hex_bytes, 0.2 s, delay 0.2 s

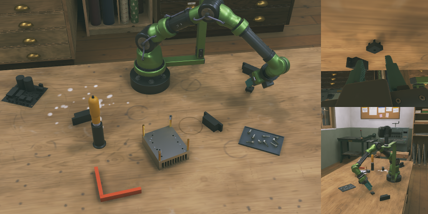R 378 1003 1294, -18 78 60, -92 8 -38, 43. Camera 1070, 0 66 75, 100 0 0

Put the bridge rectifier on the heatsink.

8187D980D69D7C46D48B5
